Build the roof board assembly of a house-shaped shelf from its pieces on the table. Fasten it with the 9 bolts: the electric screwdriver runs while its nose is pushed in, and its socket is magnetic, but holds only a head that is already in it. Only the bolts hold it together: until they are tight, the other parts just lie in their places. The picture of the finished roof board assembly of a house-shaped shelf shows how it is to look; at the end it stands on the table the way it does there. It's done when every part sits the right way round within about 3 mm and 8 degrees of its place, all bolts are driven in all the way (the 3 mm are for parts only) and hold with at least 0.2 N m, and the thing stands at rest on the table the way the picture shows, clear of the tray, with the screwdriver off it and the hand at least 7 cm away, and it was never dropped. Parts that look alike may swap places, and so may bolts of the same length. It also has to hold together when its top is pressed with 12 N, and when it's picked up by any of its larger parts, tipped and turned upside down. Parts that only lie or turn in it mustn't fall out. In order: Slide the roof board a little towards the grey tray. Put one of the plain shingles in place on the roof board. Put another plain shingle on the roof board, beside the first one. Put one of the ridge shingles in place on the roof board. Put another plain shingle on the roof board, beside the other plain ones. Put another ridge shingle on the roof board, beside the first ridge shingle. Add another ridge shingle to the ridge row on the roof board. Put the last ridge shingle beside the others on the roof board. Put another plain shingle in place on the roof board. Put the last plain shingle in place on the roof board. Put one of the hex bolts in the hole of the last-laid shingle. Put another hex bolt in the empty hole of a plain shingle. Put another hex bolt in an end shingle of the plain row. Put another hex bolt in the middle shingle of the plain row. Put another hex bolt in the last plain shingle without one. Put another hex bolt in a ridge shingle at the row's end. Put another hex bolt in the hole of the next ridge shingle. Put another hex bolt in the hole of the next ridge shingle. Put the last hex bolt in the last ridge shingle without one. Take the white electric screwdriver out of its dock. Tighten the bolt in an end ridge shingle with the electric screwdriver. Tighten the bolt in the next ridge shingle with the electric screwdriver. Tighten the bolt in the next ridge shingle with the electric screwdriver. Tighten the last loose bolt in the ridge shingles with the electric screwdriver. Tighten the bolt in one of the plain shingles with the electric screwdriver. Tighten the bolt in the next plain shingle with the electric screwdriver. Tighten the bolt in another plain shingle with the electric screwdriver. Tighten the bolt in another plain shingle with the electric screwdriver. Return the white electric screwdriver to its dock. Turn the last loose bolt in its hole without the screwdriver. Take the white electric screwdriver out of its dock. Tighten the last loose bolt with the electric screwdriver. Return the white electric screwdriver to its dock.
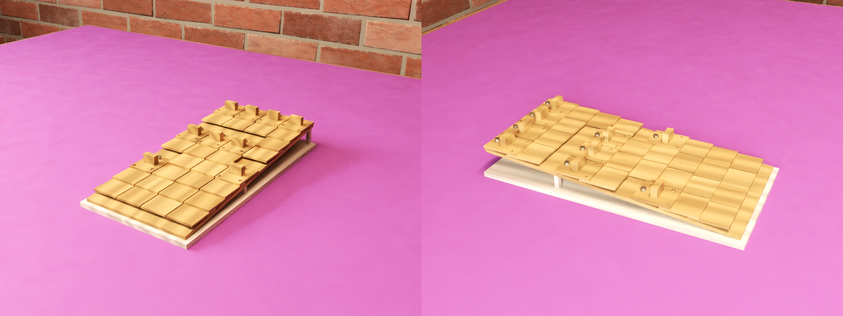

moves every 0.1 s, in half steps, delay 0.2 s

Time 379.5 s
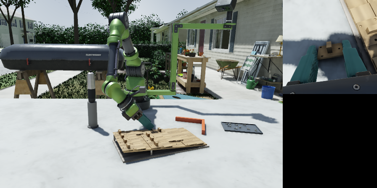C514 R510585460568572514520500402044e475478493

R502502501500500500515
hold
hold
hold
hold
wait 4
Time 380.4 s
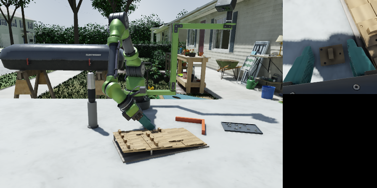C514 R511586460568572514520500402059e475478493

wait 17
R498490499502496501473
R497470500500492503500
R498462499497480510500
R498476499493462518500
R500492497489448522500
R498498496488444524500
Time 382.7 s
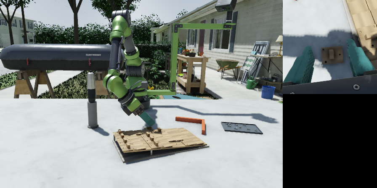C514 R510580459562576520531500405050e477476496

R498498496485444524500
R497498495482444522500
R498498496479442519500
R500498497476442517500
R500500500476444514500
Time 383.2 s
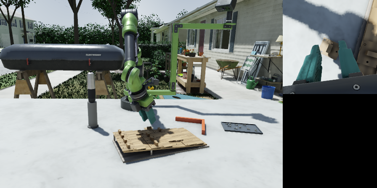C514 R509579458529590533575500434032e487474495

R500500497476444511500
R500498497474444510500
R500498497474444507500
R500500500473446504500
R499500502476450501500
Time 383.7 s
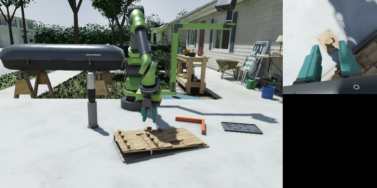C514 R509579458504598518598500482032e493470501

R497502500480458499500
R498508499486472499500
R503510500491484498500
hold
hold
